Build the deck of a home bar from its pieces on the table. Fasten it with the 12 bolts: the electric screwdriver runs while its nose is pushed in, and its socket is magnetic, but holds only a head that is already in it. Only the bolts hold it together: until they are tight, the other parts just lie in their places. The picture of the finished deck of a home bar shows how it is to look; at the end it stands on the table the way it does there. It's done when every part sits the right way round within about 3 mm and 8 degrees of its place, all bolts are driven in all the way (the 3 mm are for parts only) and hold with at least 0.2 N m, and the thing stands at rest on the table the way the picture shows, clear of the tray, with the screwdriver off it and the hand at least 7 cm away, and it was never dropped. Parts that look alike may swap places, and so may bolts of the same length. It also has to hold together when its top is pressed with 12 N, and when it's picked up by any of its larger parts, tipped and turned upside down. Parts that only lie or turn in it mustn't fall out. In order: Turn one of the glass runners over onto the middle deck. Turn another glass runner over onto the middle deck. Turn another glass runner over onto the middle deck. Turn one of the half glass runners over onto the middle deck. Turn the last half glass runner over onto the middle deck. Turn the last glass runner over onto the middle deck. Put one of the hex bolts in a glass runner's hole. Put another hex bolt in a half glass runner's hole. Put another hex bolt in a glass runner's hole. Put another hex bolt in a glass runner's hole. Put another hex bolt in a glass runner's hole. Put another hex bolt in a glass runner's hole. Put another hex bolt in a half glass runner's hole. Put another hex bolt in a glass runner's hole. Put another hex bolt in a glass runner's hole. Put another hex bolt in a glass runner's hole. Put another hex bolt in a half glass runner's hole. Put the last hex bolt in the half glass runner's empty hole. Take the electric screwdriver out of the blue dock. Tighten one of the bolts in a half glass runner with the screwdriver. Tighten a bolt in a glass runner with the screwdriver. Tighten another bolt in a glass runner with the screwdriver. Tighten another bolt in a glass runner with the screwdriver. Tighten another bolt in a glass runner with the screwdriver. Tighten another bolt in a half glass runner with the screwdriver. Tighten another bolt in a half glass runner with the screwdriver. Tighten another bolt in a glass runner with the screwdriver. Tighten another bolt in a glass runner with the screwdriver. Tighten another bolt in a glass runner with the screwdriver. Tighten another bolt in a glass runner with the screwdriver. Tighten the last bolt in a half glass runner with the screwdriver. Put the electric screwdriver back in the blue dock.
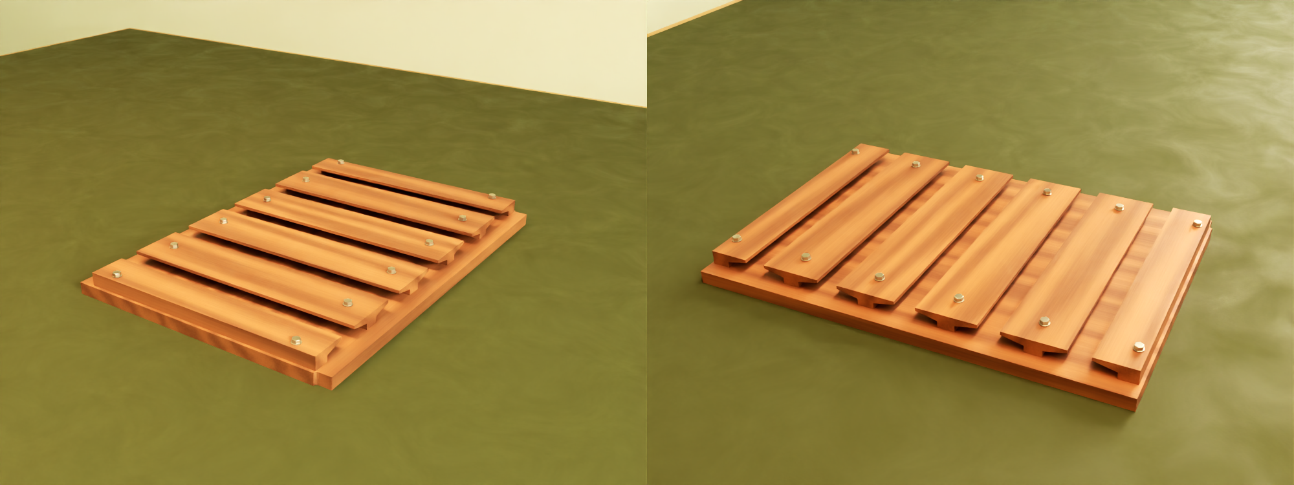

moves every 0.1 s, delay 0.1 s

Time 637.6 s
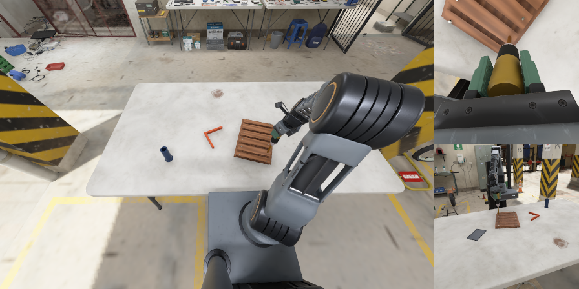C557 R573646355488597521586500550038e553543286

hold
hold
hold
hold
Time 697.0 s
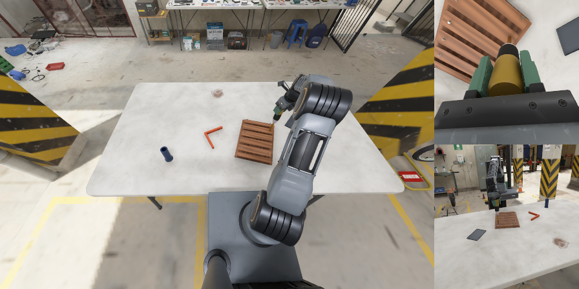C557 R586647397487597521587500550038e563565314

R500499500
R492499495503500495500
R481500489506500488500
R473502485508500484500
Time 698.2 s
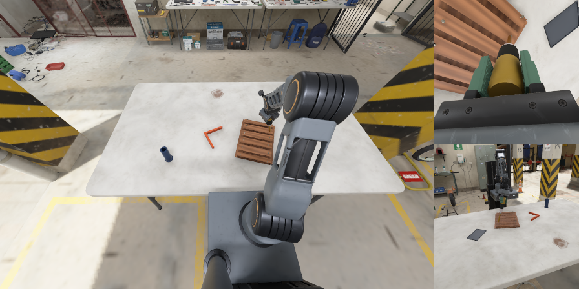C557 R569648387521589540580460546038e548550302

hold
hold
hold
R500499500
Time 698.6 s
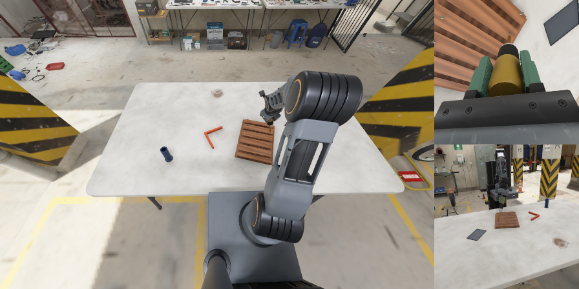C557 R570648385521589540580460545038e548549301

hold
R500499500501500499500
hold
hold
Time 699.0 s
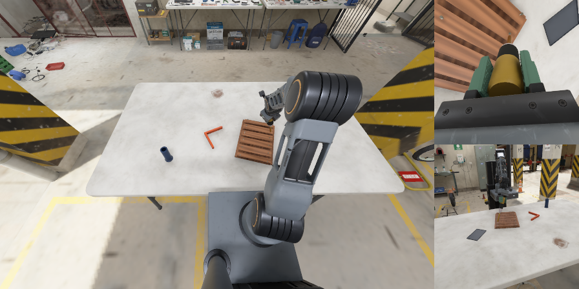C557 R570648385522589541579459545038e548549301

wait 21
R501497501
R507490507498500503500
R514483514496500506500
R522481524494500510500
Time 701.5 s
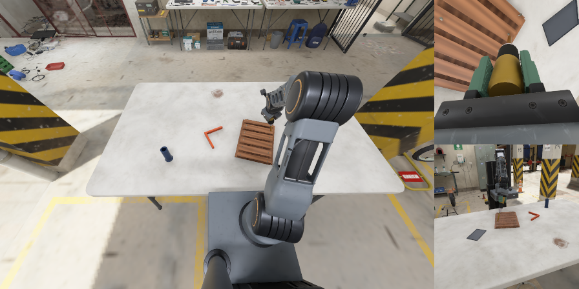C557 R572646387520590539581463546038e549550301

R527484530493499513500
R529489533493499514500
R528493532493500513500
R525497529494500511500
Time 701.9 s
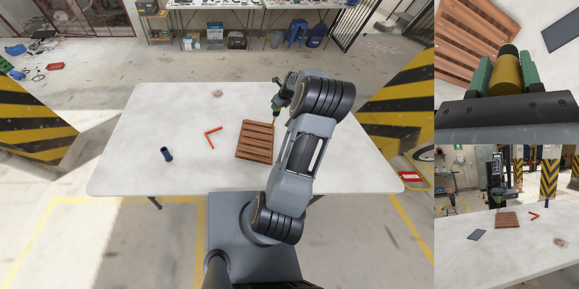C557 R582640399502596528585484549038e556557309

R521500525495500510500
R515505516497500507500
R510507509499500505500
R505505504500500502500
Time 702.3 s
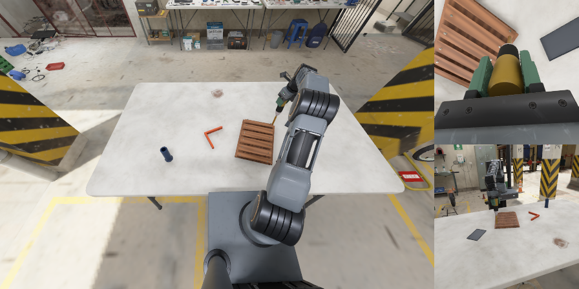C557 R590642408489597521587499550038e565573320

hold
hold
hold
hold
hold
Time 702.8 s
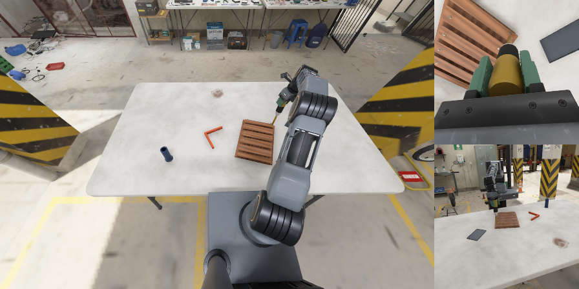C557 R591643409488597521587500550038e566576321

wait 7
R500499501
R499499503
R497499504
R497499504
R497500504
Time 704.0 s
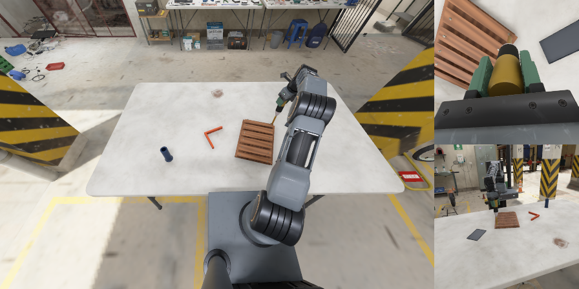C557 R591643410488597521587500550038e566577322

R498500504
R498499503
hold
R500498500
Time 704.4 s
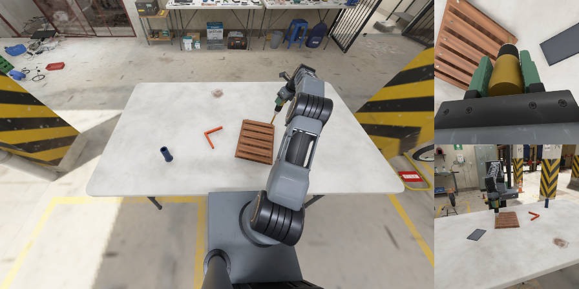C557 R590644412488597521587500550038e566579323

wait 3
R500499500
hold
R500500499
R500500499
R500500499
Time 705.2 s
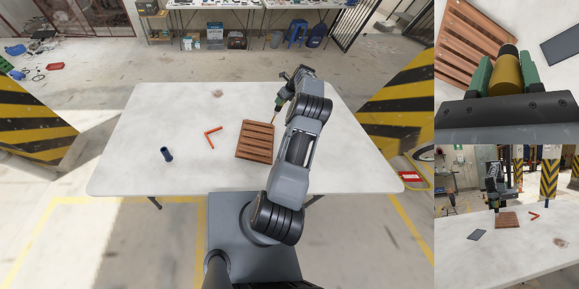C557 R590644412488597521587500550038e566579323

R500500499
hold
R500498498
R499499499
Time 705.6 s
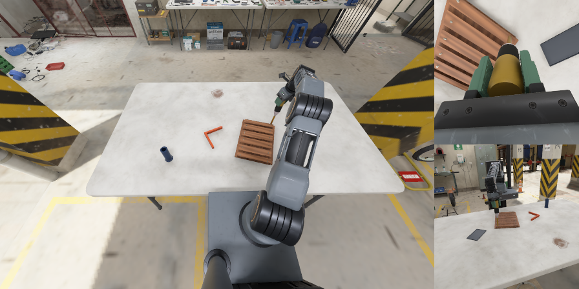C557 R590645411488597521587500550038e566579323

R499500499
R499501499
R500502499
hold
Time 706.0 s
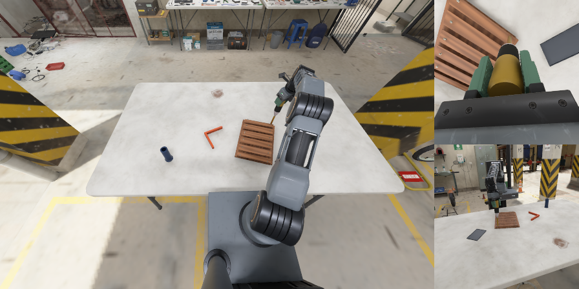C557 R589645411488597522587499550038e566578323

R500503500
hold
hold
hold
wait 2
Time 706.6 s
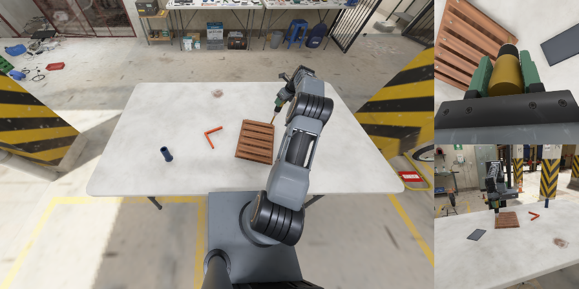C557 R590645411488597522587499550038e566578323

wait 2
R500503500
R500504500
R500505500
hold
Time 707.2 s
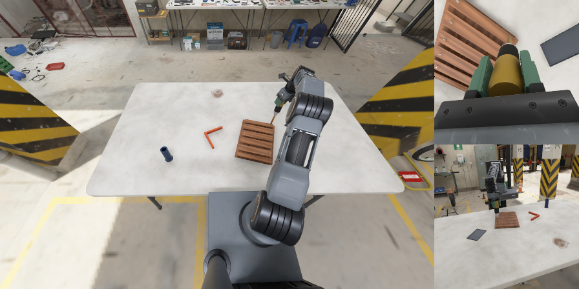C557 R590645411488597522587499550038e566578323

hold
hold
hold
hold
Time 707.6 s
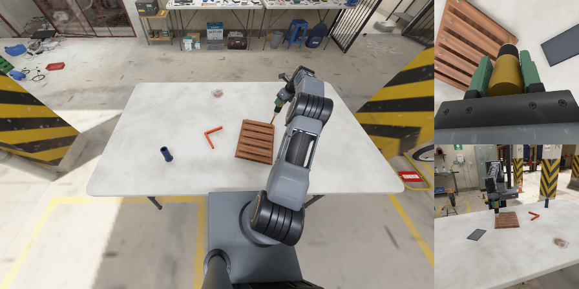C557 R590645411488597522587500550038e566579323

hold
hold
R500504500
hold
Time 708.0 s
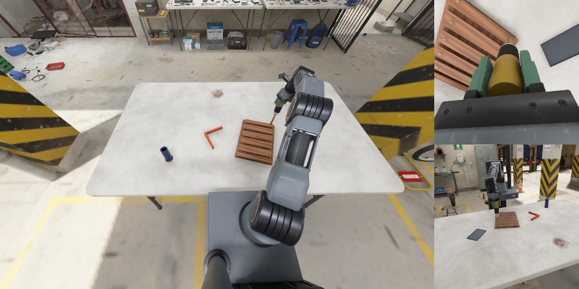C557 R590645411488597522587500550038e566579323

hold
hold
R500504501
hold
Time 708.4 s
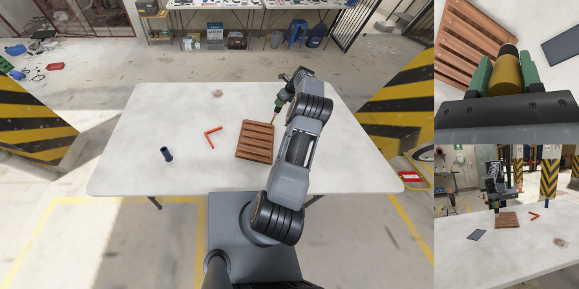C557 R590646411488597522587500550038e566579323

hold
hold
hold
hold
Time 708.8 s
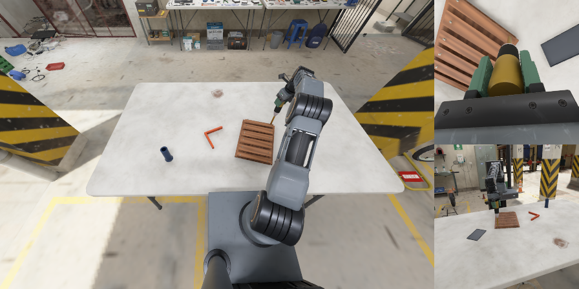C557 R590646412488597521587500550038e566579324

hold
R500503500
hold
hold
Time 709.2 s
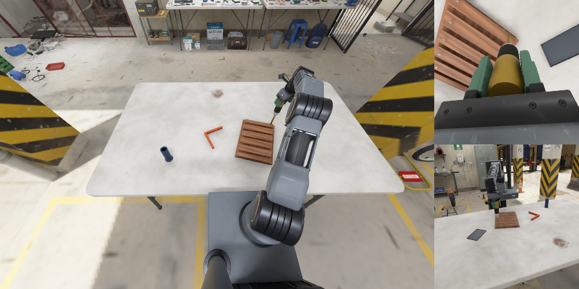C557 R590646411488597521587500550038e566579323

R500504500
hold
hold
hold
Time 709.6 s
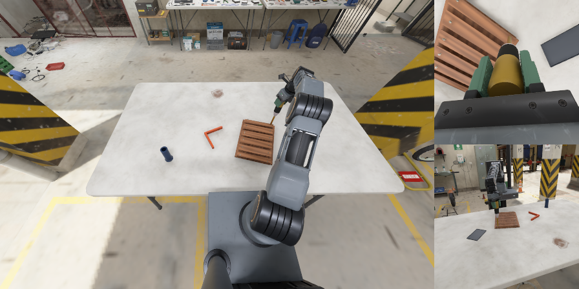C557 R590646411488597522587500550038e566579323

hold
hold
hold
hold
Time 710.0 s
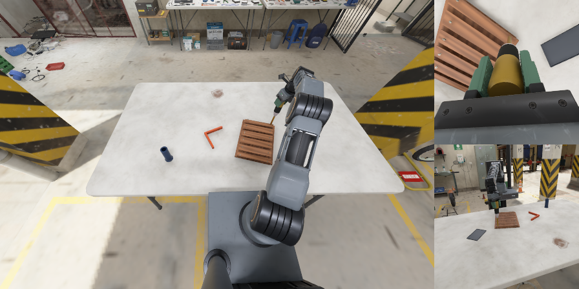C557 R590646411488597522587500550038e566579323

hold
hold
R500504501
hold
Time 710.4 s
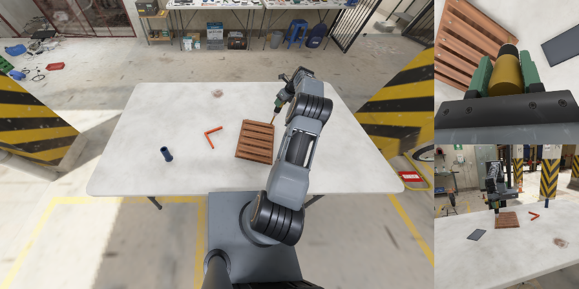C557 R590646411488597521587500550038e566579323

hold
hold
hold
hold
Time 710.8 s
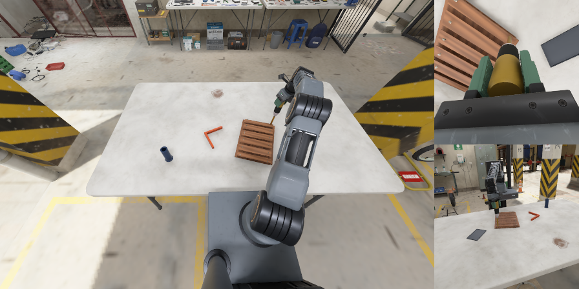C557 R590646412488597521587500550038e566579324

R500503500
hold
hold
R500503500
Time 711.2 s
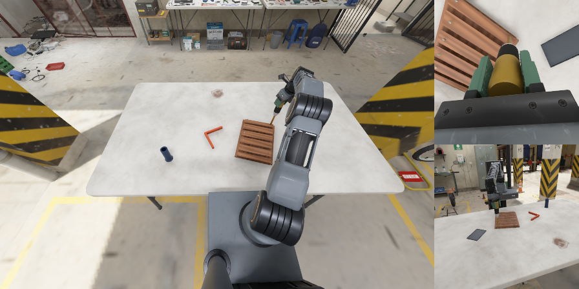C557 R590646411488597521587500550038e566579324

hold
hold
R500503500
hold
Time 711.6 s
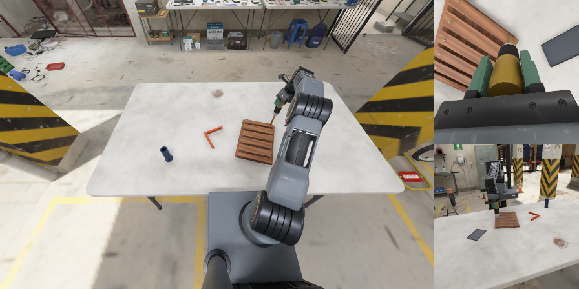C557 R590646411488597521587500550038e566579323

hold
R500503500
hold
hold
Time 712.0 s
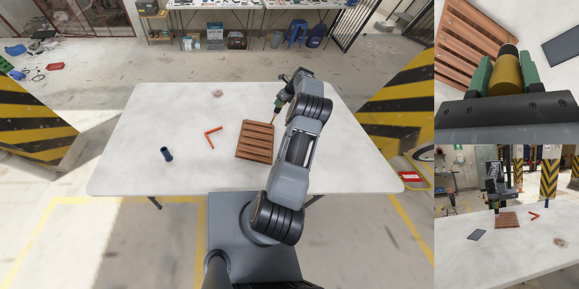C557 R590647411488597522587500550038e566579323

R501503500
hold
R500504501
hold
